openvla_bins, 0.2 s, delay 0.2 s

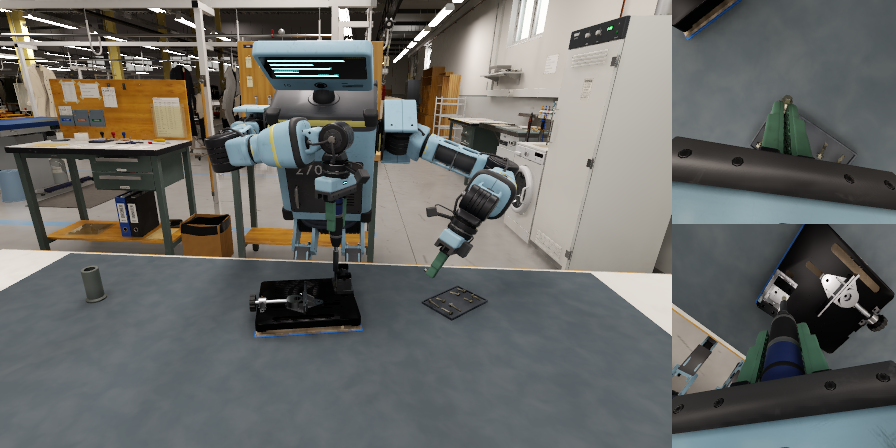R 0 -1 906, -1 94 33, -56 27 -78, 31. L 247 124 943, -46 84 29, 52 -1 85, 4. Base. Camera 1271, 1 -94 -33

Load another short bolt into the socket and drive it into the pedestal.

146 105 138 128 128 128 0 95 119 140 151 94 163 0 128 128 128
